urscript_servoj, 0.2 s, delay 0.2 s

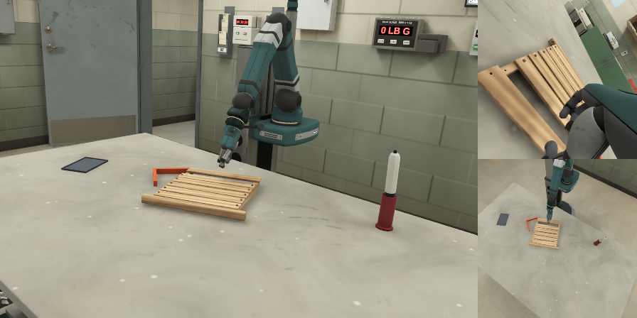R joints 82 23 122 -3 -19, 132 -510 54, -19 -8 -98, 39 -92 -1, 26, tips 16 19 106, 16 75 107, 6 43 74. Torso joints 508. Base. Camera 977 -1580 501, -57 77 -29, 79 60 6
servoj([1.4382, 0.3958, 2.1318, -0.0583, -0.3389])
rq_move(187)
set_thumb([0.016, 0.019, 0.106])
set_index([0.016, 0.075, 0.107])
set_middle([0.006, 0.043, 0.074])
set_torso([0.508])
set_base([0.000, 0.000, 0.0000])

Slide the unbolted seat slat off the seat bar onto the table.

servoj([1.4394, 0.4243, 2.1326, -0.0878, -0.3401])
rq_move(186)
set_thumb([0.017, 0.018, 0.107])
set_index([0.016, 0.075, 0.108])
set_base([0.000, 0.000, 0.0001])
